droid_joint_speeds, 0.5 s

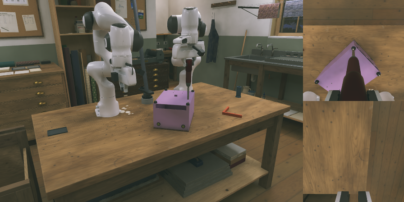R joints -39 3 29 116 -1 62 -100, 611 -461 330, 0 0 -100, 100 0 0, 13. L joints 23 26 21 74 -9 82 43, 599 -65 404, 0 0 -100, 0 -100 0, 36. Camera 1519 -845 592, -82 48 -32, 51 86 -3

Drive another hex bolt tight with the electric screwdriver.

[0.00, 0.00, 0.00, 0.00, 0.00, 0.00, 0.00, 0.84, -0.01, -0.01, 0.00, 0.08, 0.00, -0.07, 0.00, 0.67]
